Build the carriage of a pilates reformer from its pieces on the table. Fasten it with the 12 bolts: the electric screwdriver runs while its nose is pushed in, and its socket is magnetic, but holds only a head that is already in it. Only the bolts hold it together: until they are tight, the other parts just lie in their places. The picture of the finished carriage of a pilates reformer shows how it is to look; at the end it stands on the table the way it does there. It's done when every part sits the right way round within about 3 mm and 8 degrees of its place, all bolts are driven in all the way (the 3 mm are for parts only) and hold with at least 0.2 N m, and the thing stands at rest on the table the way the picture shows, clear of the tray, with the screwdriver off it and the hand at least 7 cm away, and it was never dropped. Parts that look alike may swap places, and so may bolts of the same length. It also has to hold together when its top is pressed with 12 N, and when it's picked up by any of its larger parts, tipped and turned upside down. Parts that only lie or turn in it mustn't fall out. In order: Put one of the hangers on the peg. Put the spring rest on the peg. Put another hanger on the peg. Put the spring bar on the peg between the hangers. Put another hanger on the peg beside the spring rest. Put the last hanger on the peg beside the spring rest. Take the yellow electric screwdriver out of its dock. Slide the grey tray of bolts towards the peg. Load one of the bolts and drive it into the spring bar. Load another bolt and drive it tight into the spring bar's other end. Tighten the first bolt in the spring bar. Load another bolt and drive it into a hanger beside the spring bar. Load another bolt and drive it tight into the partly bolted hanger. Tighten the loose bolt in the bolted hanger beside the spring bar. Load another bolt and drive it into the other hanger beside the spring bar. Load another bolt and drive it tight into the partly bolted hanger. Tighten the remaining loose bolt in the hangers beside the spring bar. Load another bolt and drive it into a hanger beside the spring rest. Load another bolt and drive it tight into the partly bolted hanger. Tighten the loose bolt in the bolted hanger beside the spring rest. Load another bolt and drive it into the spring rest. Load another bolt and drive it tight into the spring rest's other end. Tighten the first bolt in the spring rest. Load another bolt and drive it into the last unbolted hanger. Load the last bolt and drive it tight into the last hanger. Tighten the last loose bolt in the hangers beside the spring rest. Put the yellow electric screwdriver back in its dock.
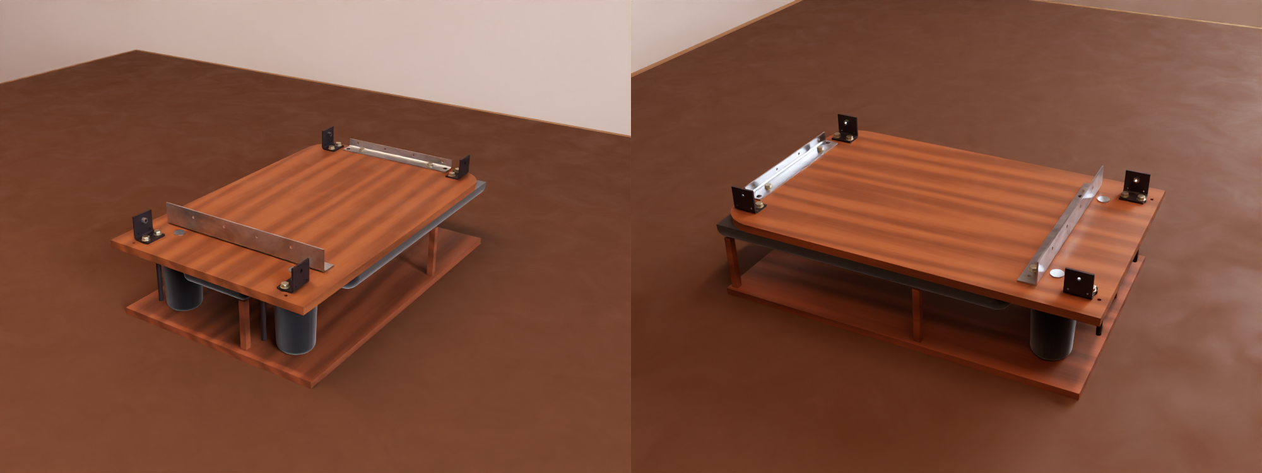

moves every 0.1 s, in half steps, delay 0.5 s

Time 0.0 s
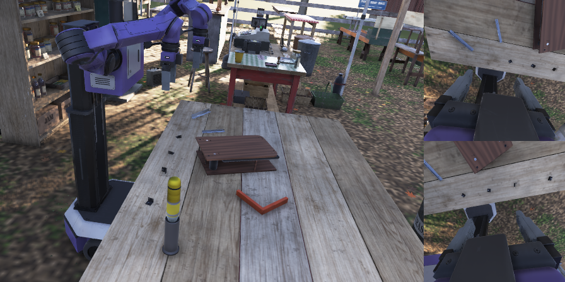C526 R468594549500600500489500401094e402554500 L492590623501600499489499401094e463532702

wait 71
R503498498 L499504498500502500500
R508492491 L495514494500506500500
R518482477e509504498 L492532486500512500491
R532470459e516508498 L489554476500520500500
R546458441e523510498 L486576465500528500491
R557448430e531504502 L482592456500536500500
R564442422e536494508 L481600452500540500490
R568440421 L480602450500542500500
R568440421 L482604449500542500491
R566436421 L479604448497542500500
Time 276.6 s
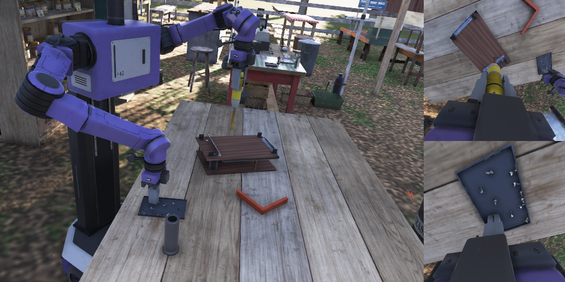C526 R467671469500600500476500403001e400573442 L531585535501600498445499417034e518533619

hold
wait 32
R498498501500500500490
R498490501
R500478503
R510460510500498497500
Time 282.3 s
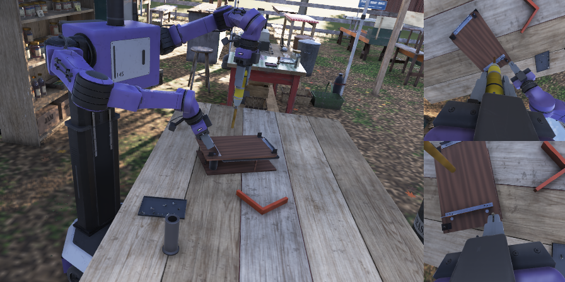C526 R515641523551584519524507403001e428572454 L536583539493600494445492417034e519535622

R540532553502488483500 L557560552486500525500
R522544526 L549564546490500523500
R510546510 L543558538490500520500
R502538499 L530546527494500515500
R498526497 L520530517494500509500
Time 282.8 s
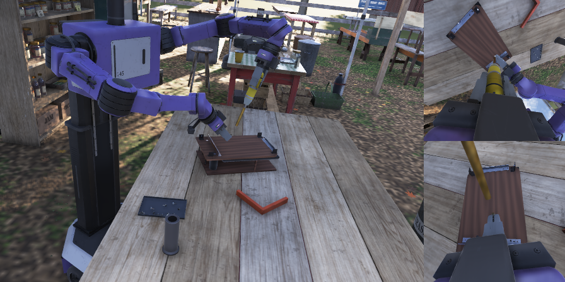C526 R533641545563571531542503409001e441580467 L551588552470594483450469419034e521543630

R496514498 L509514508
hold
R497504500500500500500 L498498501
L498498501
hold
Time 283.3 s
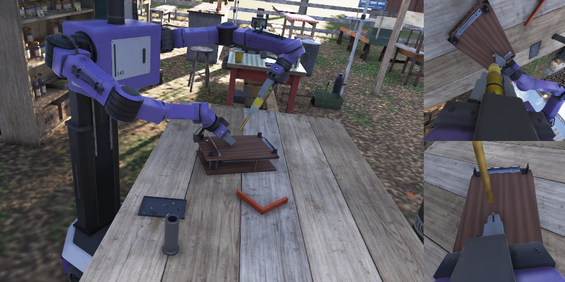C526 R537649550566567534545501411001e443587475 L561600561455586476456455422034e523552630

hold
hold
hold
hold
hold
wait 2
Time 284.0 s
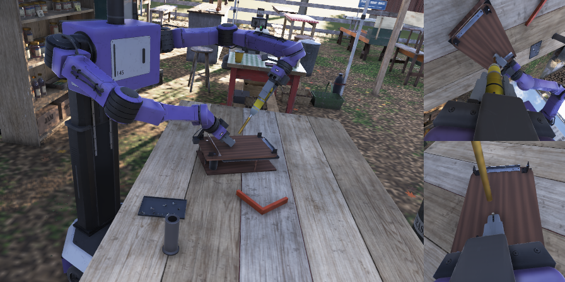C526 R537650550566567534545501411001e443588475 L562602562454585475456454423034e524553630

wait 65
L499500498
L496506498
L490512497
L486522495
L484528495
L486526495
L490518497
R499502498 L493510498
L493506498
L496504498e500510503
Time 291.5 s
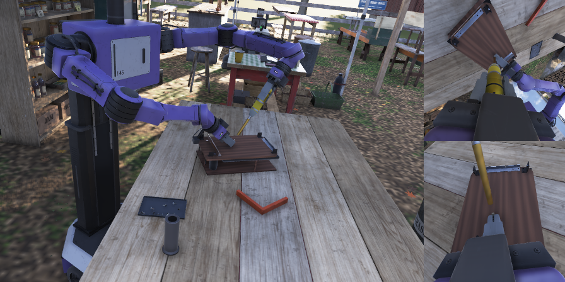C526 R537650550566567534545501411001e443588475 L560604562455586475456454423034e524554630

hold
L499500498
hold
hold
hold
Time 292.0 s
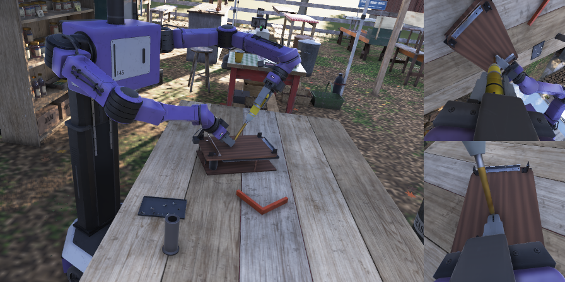C526 R537650550566567534545501411001e443588475 L558609561454585475456454423034e523555632

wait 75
L499498496
hold
L500498493
L500498493
L498500494
L496504495
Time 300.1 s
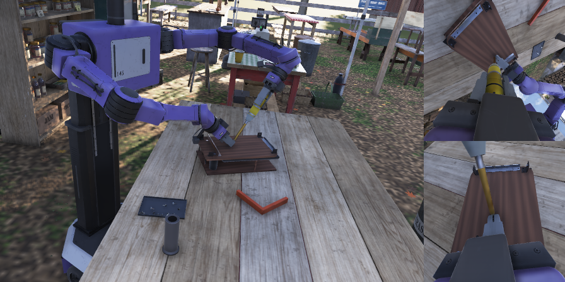C526 R537650550566567534545501411001e443588475 L558609561454585475456454423034e523556632

L495508496
L493510498
hold
L496506498
R501500502 L499502498
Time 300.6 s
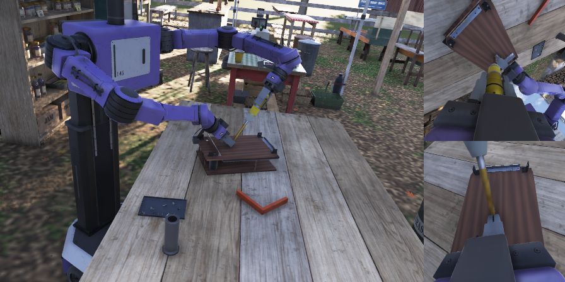C526 R537650550566567534545501411001e443588475 L558609560454586476456455423034e524556630

R501496502 L502498499
R501496502
hold
hold
hold
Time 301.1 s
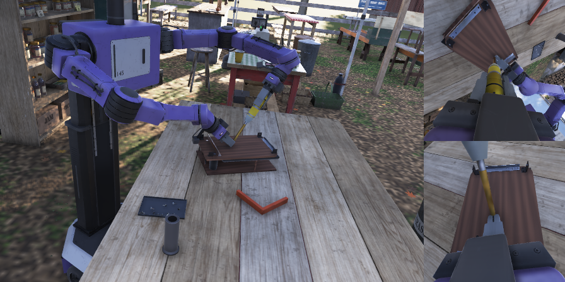C526 R537650550566567534545501411001e443588475 L557609560454586476456454423034e524556631

hold
hold
hold
hold
hold
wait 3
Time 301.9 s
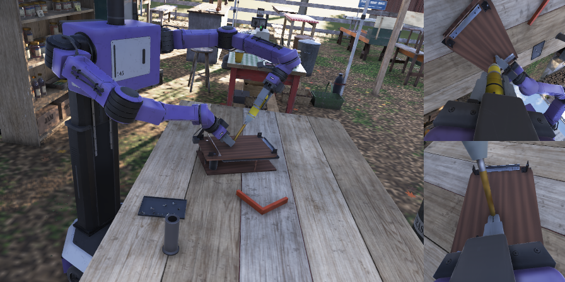C526 R537650550566567534545501411001e443588475 L558609560454585476456454423034e524556631

hold
hold
hold
hold
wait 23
R500498500500500497514
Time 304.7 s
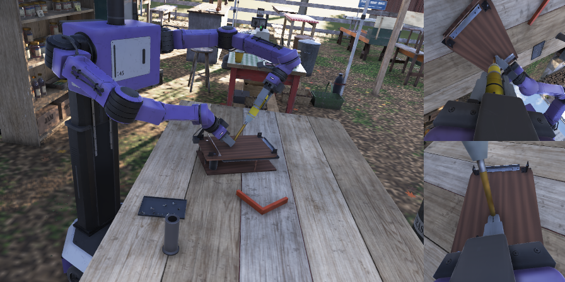C526 R537650550566567534545501411001e443588475 L558609560454585476456454423034e524556631

hold
R500500500500500500500
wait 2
R496498498 L502492503
R492492496 L505486504
R484482492 L512474506
R475470486 L515464506
R468462474500502503500 L495458506502502493500
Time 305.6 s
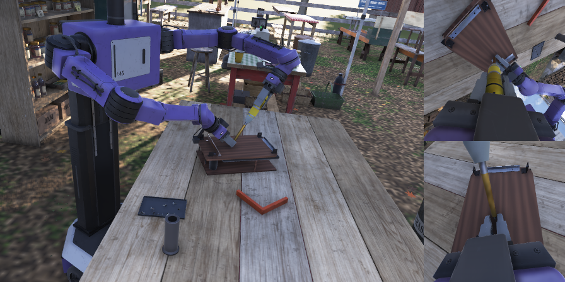C526 R537650550566567534545501411014e443588475 L558610560454585475456454423034e524556631

R462458459499506508503 L461458502504506485500
R452464436499514516500e468464447 L427464500508512477500
R442474413498520524495 L409466498510516473500
R435486396497524530500 L400474497511516472500
R436494391497526532500e452456446 L399478496510516470500e481486542
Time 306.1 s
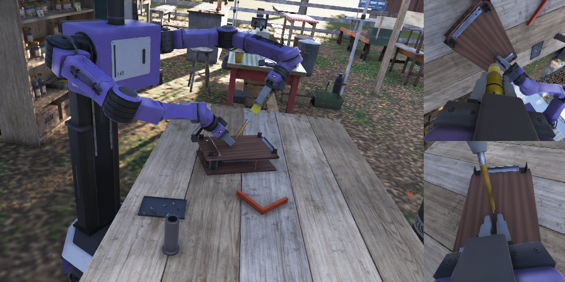C526 R535647549566567534545501411014e442587472 L560606561454585475456454423034e524555630

R437502390497526532500 L396488495512516469500
R437508390496528535500e450468457 L395492496512518469500
R434512389496528535500 L395500496513518470500
R433514390496528535503 L394504495511516472500
R432520389497526532500e449478468 L411514494509514476500
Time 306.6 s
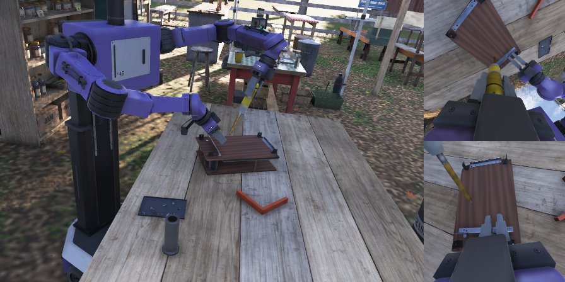C526 R524641534560575527535505406012e434578460 L546599561469594483443468425034e520550641

R434526389497526532494 L434524495507510482500
R436530391497526532500e453492478 L464530495503506490500
R440534393498526534500 L483530498502502496500e508506491
R438540397497526532500 L494520499
R433548400497526532500
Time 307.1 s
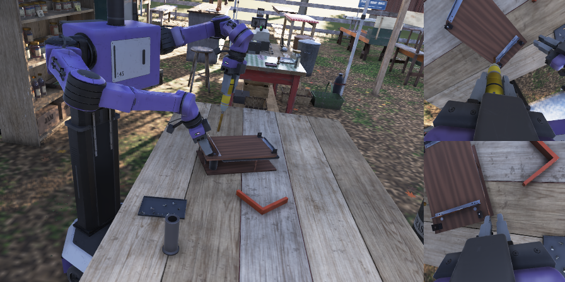C526 R510642510544589514513509401015e423570451 L523599560492599495428490431034e517546645

R434550402496526531500e473504490
R435554404496524531500 L498498501
R444558415498520527500
R456556431498516521500
R473550458498510514500e500520503
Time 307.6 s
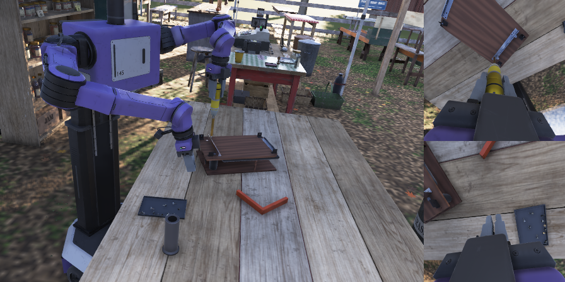C526 R496649486524597506491508401008e412568445 L514605559500600498425499434034e518546643

R488540481498506507500
R498526497
R498512501
hold
hold
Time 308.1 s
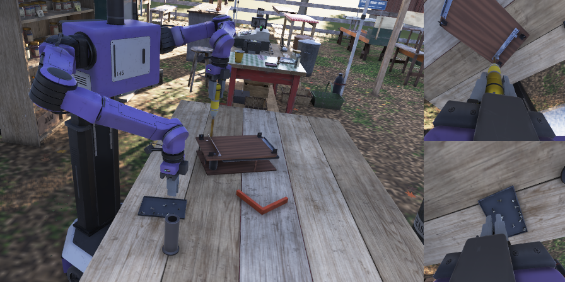C526 R482661466503600501473502404008e408570444 L514605559500600498425499434034e518546643

R500500500
hold
hold
hold
hold
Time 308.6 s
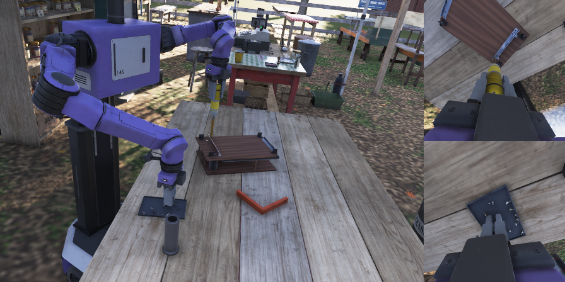C526 R481667464500600500471500404008e409573444 L514605559500600498425499434034e518545643

hold
hold
hold
hold
hold
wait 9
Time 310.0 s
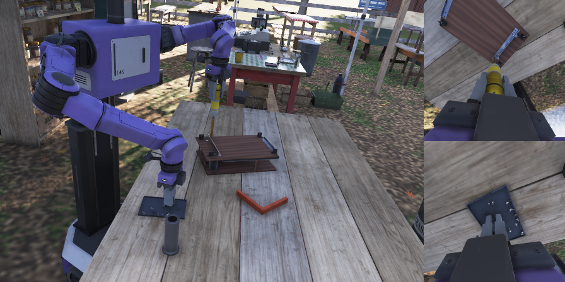C526 R481667464500600500471500404008e409573444 L514605559500600498425499434034e518545643

hold
hold
hold
hold
hold
hold
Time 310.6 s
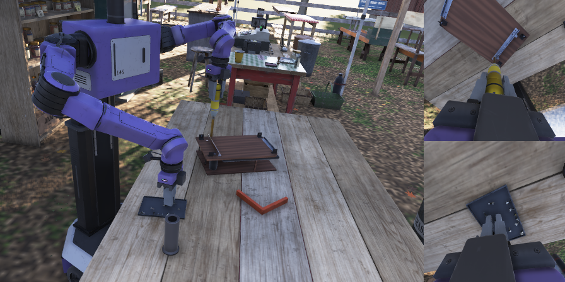C526 R481667464500600500471500404008e409573444 L514605559500600498425499434034e518545643

hold
hold
hold
hold
hold
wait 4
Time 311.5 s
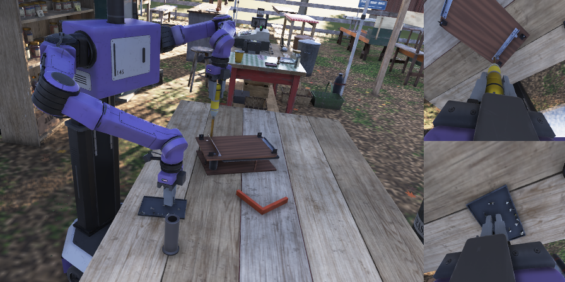C526 R481667464500600500471500404008e409573444 L514605559500600498425499434034e518545643

hold
hold
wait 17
R491500502500498500500 L499502498
R482502503500494500500 L497508500
R469504506500492500500 L497510500
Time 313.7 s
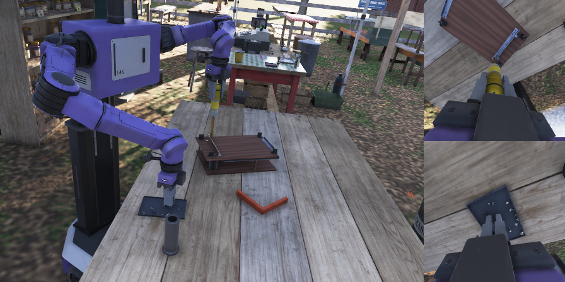C526 R481667464500600500471500404008e409573444 L514605559500600498425499434034e518545643

R463506508500490500500 L497510500
R468512507500492500500
R478516504500494500500
R490512503
hold
L501502502
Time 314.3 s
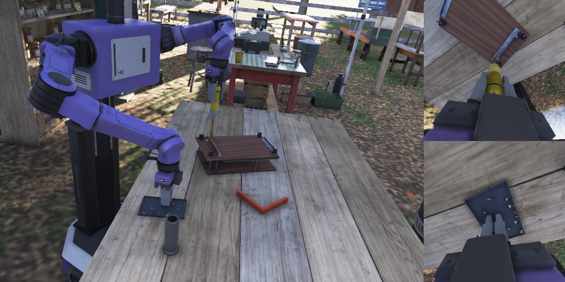C526 R478667464500600500474500403008e407572444 L514607559500600498425499434034e518546643

hold
R500500500
hold
hold
hold
